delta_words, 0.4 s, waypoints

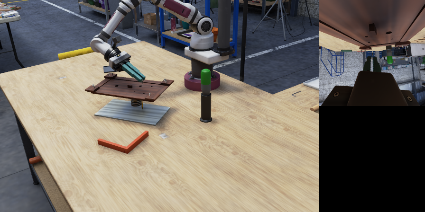R -100 495 1231, 70 42 -58, 68 -13 72, 6. Camera 667, -3 45 89, 100 6 0

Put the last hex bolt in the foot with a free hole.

R right 38 down 6 near 48 tipnear 11 ccw 11 tipright 2 close 6
